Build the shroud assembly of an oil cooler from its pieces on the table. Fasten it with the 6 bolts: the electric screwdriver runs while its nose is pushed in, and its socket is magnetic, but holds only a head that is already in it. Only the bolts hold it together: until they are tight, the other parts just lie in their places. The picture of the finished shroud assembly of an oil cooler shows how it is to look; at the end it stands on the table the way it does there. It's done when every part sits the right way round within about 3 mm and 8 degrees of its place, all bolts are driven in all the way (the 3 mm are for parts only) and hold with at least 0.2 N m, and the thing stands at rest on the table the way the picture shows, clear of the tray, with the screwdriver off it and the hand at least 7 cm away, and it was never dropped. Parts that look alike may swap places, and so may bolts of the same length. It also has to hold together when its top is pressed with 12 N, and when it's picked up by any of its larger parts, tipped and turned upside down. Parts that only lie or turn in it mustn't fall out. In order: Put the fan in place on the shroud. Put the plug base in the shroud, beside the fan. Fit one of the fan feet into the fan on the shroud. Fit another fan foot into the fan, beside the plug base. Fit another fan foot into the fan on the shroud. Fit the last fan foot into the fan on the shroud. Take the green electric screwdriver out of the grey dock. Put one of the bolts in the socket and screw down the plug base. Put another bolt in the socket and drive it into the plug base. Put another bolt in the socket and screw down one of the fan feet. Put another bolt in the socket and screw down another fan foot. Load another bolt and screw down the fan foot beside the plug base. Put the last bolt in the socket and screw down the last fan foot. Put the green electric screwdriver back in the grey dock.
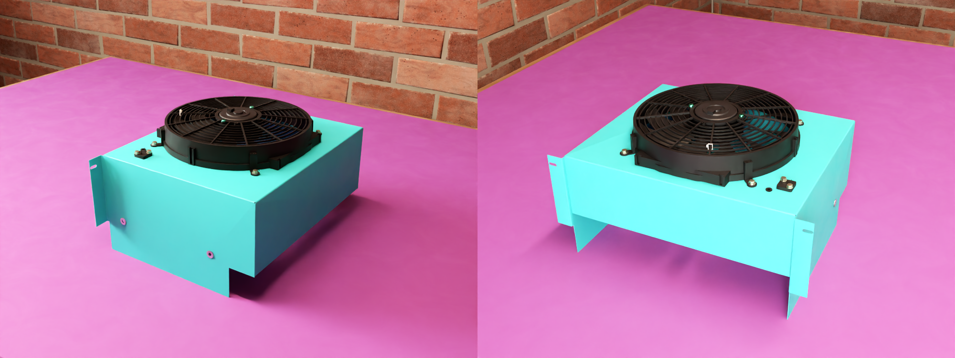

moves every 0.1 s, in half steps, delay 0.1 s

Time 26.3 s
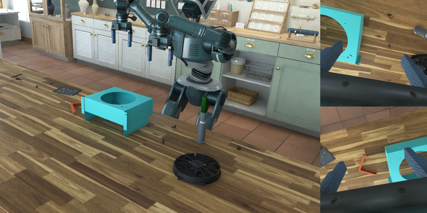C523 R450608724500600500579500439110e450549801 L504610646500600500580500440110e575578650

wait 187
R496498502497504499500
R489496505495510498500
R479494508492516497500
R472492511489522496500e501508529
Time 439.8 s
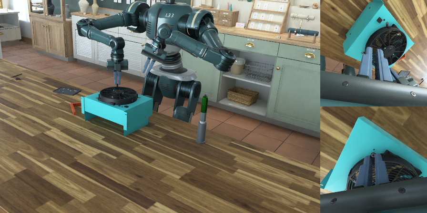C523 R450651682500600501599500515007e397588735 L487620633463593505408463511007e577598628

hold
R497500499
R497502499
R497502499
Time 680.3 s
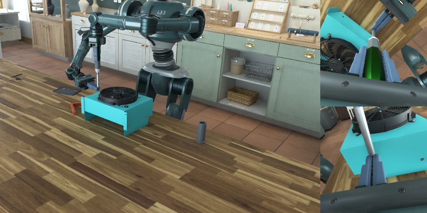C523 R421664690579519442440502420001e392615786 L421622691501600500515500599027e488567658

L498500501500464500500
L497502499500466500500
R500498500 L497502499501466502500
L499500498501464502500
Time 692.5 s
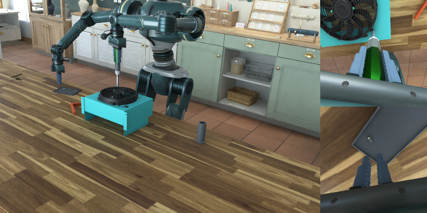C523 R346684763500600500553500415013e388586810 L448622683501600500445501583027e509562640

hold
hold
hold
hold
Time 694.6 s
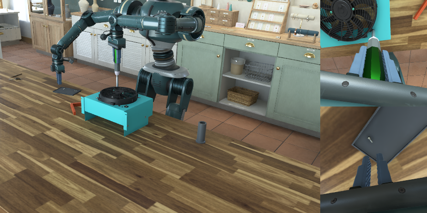C523 R346684763500600500553500415013e388586810 L448622682501600500445500583027e510563640

L491504504
L495504498
L503502492
L506502499
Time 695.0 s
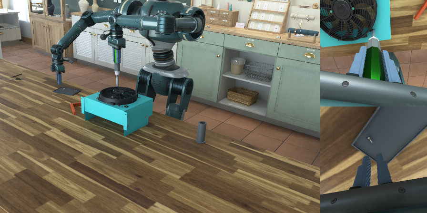C523 R346684763500600500553500415013e388586810 L448622683502600500445501583027e509563640

L504502507
L494504505
L489504501
L490502503
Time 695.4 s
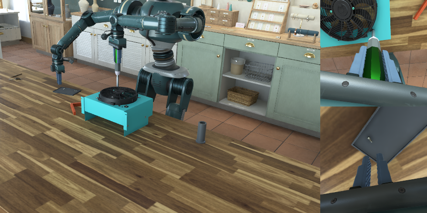C523 R346684763500600500553500415013e388586810 L448622683501600499445501583027e509563640

L494502505
hold
hold
hold
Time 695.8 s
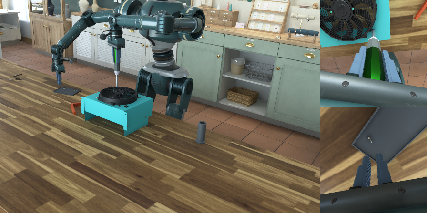C523 R346684763500600500553500415013e388586810 L447622683503600499445502583027e508563641

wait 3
Le505526496
Re496494497
hold
hold
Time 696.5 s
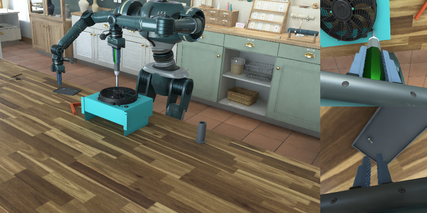C523 R346684763500600500553500415013e387585810 L447622683503600499445502583027e508565641

hold
hold
hold
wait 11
L499504503
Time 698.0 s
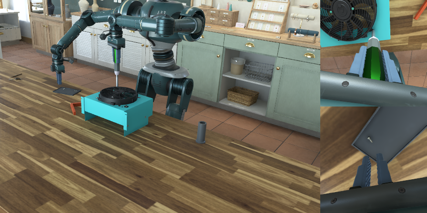C523 R346684763500600500553500415013e387585809 L447622683503600499445502583027e508565641

L502506499
L504508498
L503508496
L500508500
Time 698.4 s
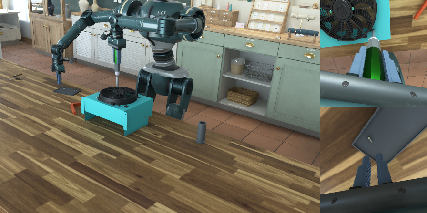C523 R346684763500600500553500415013e387585809 L448622683501600500445501583027e509565640

L498512501
L498512501
hold
hold
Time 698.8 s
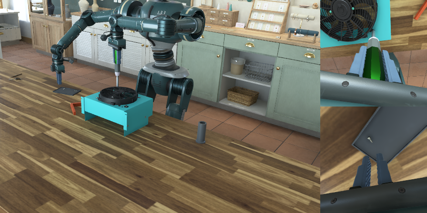C523 R346684763500600500553500415013e387585809 L448623683502600500445501583027e509566640

L500510500
hold
L498510501
L498510501
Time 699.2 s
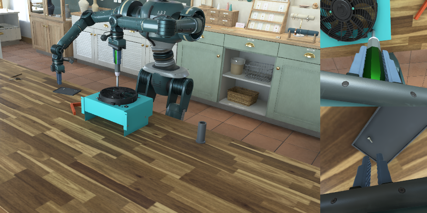C523 R346684763500600500553500415013e387585809 L448623683501600500445501583027e509566640

hold
hold
L500510500
hold
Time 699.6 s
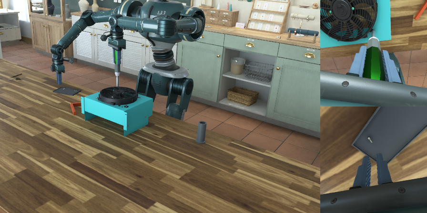C523 R346684763500600500553500415013e387585809 L448623683502600500445501583027e509566640

L498512501
hold
hold
L500510500
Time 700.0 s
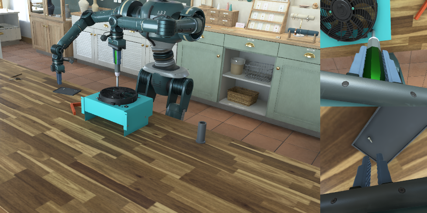C523 R346684763500600500553500415013e387585809 L448623683502600500445501583027e509566640

hold
hold
hold
hold
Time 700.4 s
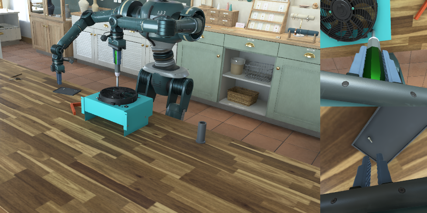C523 R346684763500600500553500415013e387585809 L448624683501600500445501583027e509566640

Le501526497
hold
hold
L498510501
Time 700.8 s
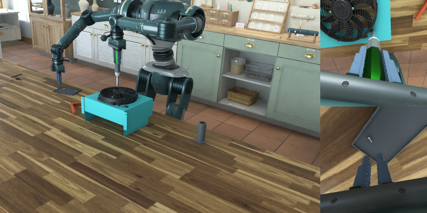C523 R346684763500600500553500415013e387584809 L448624683501600500445501583027e509568640

L498510501
hold
hold
L500510500
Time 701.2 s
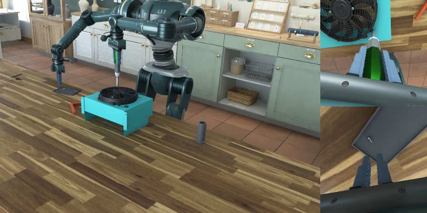C523 R346684763500600500553500415013e387584809 L448624683502600500445501583027e509569640

hold
L498510501
hold
L498512501
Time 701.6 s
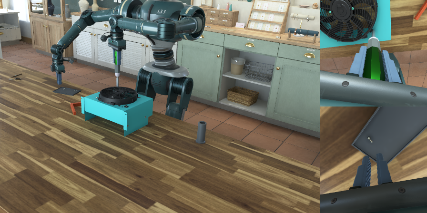C523 R346684763500600500553500415013e387584809 L448624683502600500445501583027e509569640

hold
L500510500
hold
hold
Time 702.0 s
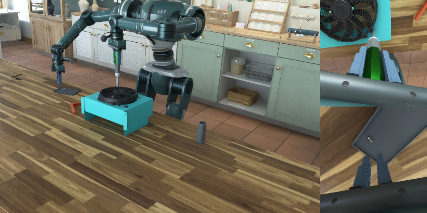C523 R346684763500600500553500415013e387584809 L448624683501600500444501583027e509569640

hold
hold
L498512501
hold
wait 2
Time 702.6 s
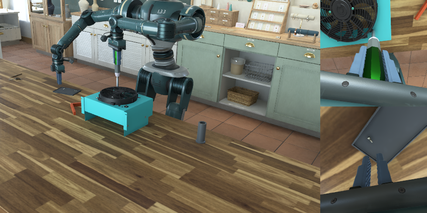C523 R346684763500600500553500415013e387584809 L448624683502600500445501583027e509569640

hold
Le502518499
hold
L500502500
L500486500
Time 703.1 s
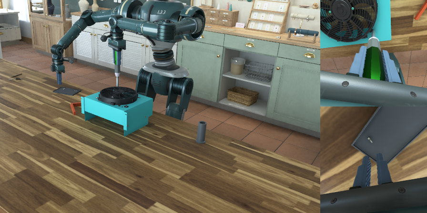C523 R346684763500600500553500415013e387584809 L448624683502600500445501583027e509570640

L500470500
L498456501
L498452501
L497456499
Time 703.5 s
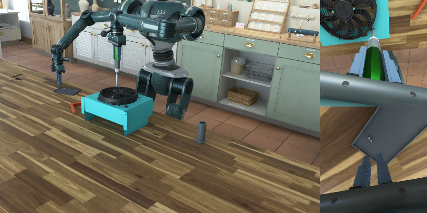C523 R346684763500600500553500415013e387584809 L448617683501600501445500584027e509567640

L499468498
L500486500
hold
hold
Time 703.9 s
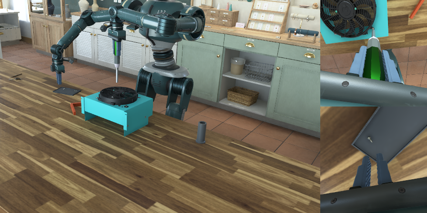C523 R346684763500600500553500415013e387584809 L448612683501600500445500584027e509564640

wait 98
R503504501
R512514507
R520524513500498500500
R517532512
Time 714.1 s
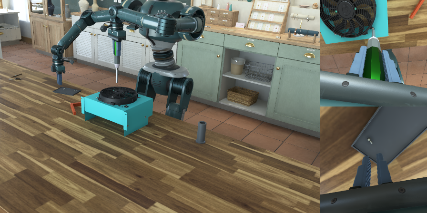C523 R347685764500600500553500415013e387585809 L448612683501600500445500584027e509564640

R511536508
R507536505
R504528503
R500514500
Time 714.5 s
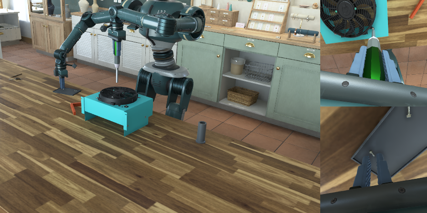C523 R350693766500600500553500415013e388587808 L448612683501600500445500584027e509564640

hold
hold
R500502500500500500487
hold
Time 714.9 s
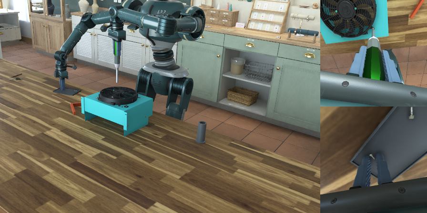C523 R350694766500600500553500415013e388588808 L448612683501600500445500584027e509564640

hold
hold
hold
hold
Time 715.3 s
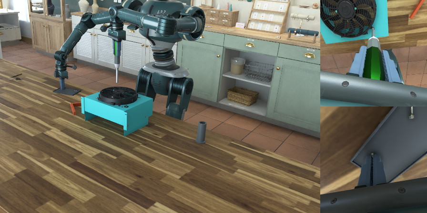C523 R350694766500600500553500415002e387588808 L448612683501600500445500584027e509564640

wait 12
R500500500 L498498501
R500484500 L492498502
R505462496499502498500 L486498503
R522448476493510490500 L478498506
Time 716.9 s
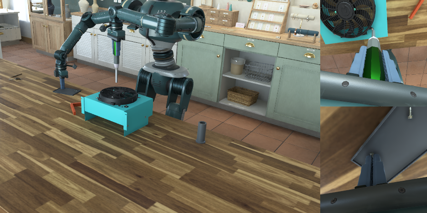C523 R350692766500600500553500415002e388587809 L446612683501600501445500583027e508564640

R543448452486520480500 L473498509
R560462435484528472500 L465498510
R570476426483532466500 L460498509
R575482421483534461500 L455500509
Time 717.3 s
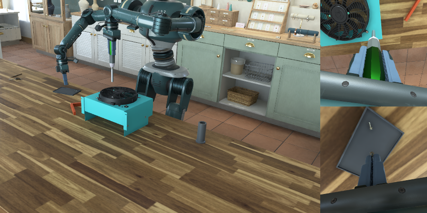C523 R360682755515598489537484408002e388583811 L440612685501600501445500584027e503564644

R575482421485534461500 L452502510
R576482423487532460500 L451504513
R574480424488530457500 L453506514
R572480425490530456500 L458510509
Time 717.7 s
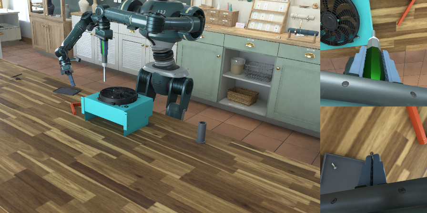C523 R377678737539588472505468406002e387587808 L429613687501600501445500583027e495564650

R572478425492528457500e498524477 L465516506
R572478420494526456500 L480520505
R571478418495526453500 L495522503
R571480421499524452500 L500520500
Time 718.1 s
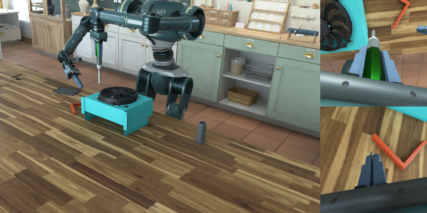C523 R393673720558569457474466410002e387593803 L423617689501600501445500584027e490565655

R569476422499520452500 L500514500
R570476424499518452500
R569476426500516451500 L500502500
R566474430503514452500e512544456
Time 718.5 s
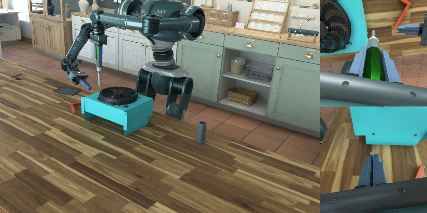C523 R408669703572544447450481415002e388603795 L423620689501600501445500584027e490567655

R559476433502512454500
R545482447502508463500
R533488466501504475500
R516492483501502488500
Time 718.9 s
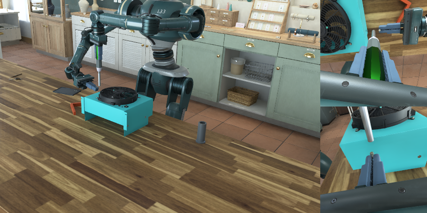C523 R420664690579522442441500419002e391612786 L423620688501600501445500583027e490567655

hold
hold
hold
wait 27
L495502503
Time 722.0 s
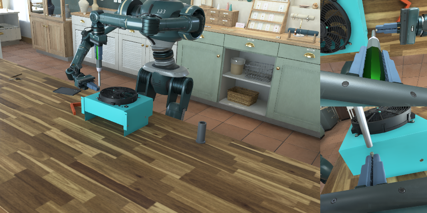C523 R421664689579520442441502420002e392614785 L423620688501600501445500583027e490567655

L490504507
L490504507
L491502504
L494502501
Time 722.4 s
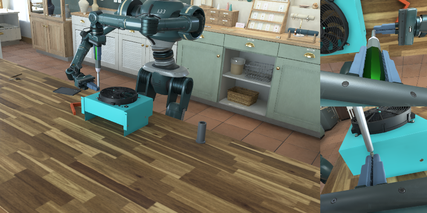C523 R421664689579519442441502420002e392614785 L421621690501600501445500583027e489567657

L497504499
hold
L499500498
L502500499
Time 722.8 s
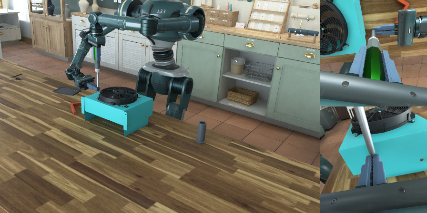C523 R421664689579520442441502420002e392614785 L420622690501600501445500584027e488568657

L504500500
hold
L503500501
hold
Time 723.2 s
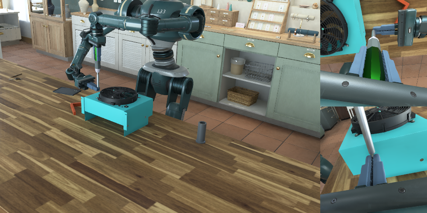C523 R421664689579520442441502420002e392614785 L421622689500600501445499583027e489568657

L502498504
L499498503
L496500502
hold
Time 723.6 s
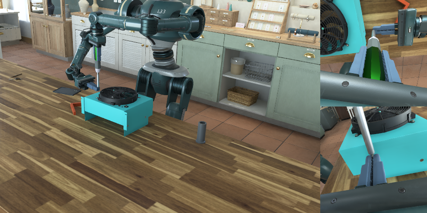C523 R421664689579520442441502419002e392614785 L421622690501600500445500583027e489568657

L497500499
L502500499
R500498500499500498500
hold
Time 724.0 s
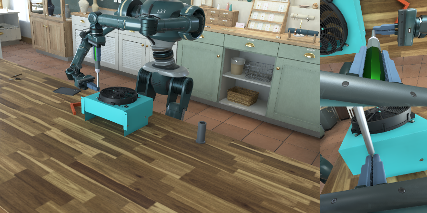C523 R421664689579520442441502420002e392614785 L421622690501600501445500584027e488568657

hold
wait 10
L500500500500510500500
L500502500500526500500
L500502500500534500500
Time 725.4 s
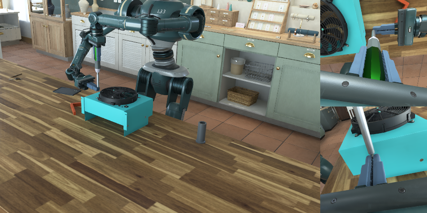C523 R421664689579519442441502420002e392614785 L421622690501600501448500585027e488568657

L500502500500536500500
L500500500500536500500
L502500499500534500500
L500500500500534500500
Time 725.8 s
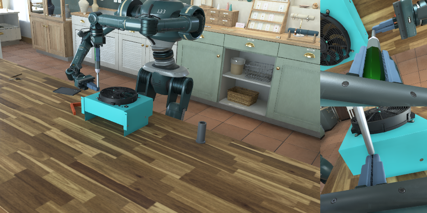C523 R421664689579519442441502420001e392614785 L421622690501600501472499596027e488568657

L500502500499536498500
L500502500499536498500
L501500502500534500500
L502498499500534500500
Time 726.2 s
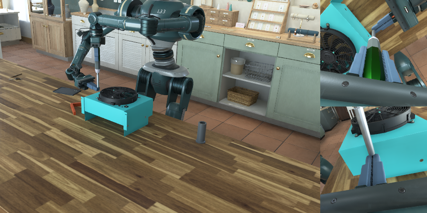C523 R421664689579519442441502420001e392614785 L421622690501600501499499600027e488568657

L500500500500536500500
L500500500500536500500
L500500500500534500500
L500500500500534500500
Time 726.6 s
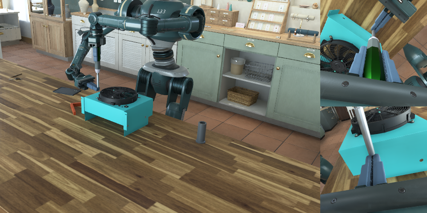C523 R421664689579519442441502420002e392614785 L421623690501600501526499597027e488568657

L500502500500534500500
L501502502500536500500
L501500502500534500500
L500500500
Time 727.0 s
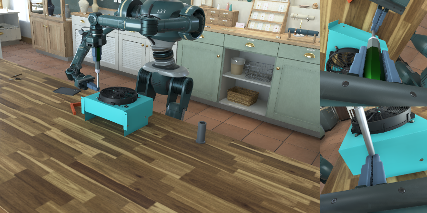C523 R421664689579519442441502420001e392614785 L421623690501600501551499586027e488568657

L500500500500494500500
L500500500500488500500
hold
L500500500500498500500
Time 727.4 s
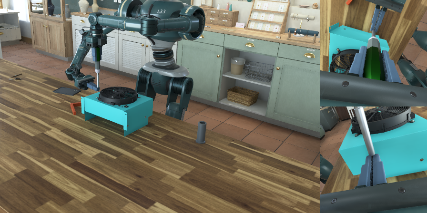C523 R421664689579519442441502420002e392614785 L421623690501600501553499584027e488568657

hold
hold
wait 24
R500500500500500500514
R500500500500500500509
